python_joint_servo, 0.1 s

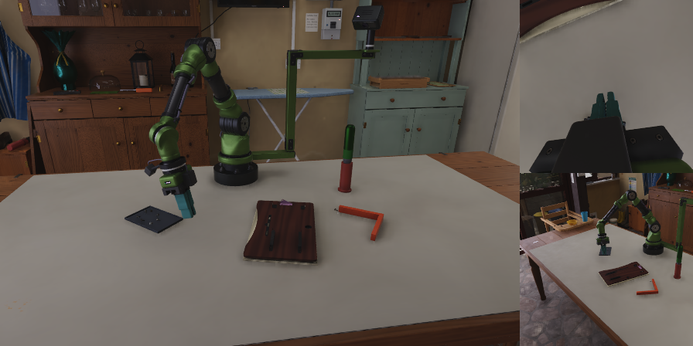R joints 37 30 10 104 -2 55 -118, 386 -161 62, 10 21 -97, 91 -41 1, 7. Camera 1257 -93 507, -92 14 -36, 15 99 0
arm.servo_j([0.652, 0.529, 0.168, 1.822, -0.039, 0.966, -2.061])
arm.gripper.move(0.007)

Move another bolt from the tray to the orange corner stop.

arm.servo_j([0.560, 0.536, 0.212, 1.795, -0.084, 0.992, -2.049])
